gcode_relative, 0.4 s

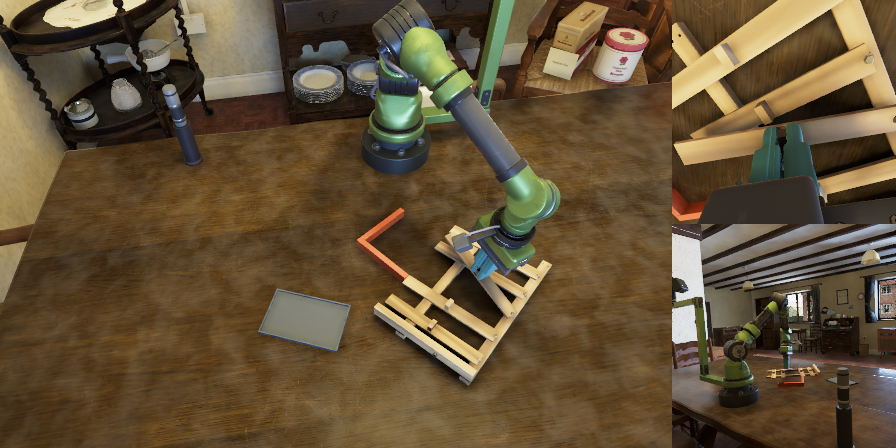R 416 69 810, -16 -9 -98, 92 35 -18, 7. Camera 884 -242 1508, -66 6 -74, 14 99 -4

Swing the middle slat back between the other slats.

G91 G1 X5.9 Y-13.0 Z-2.4 A0.4 B-1.2 C9.5 S0.3
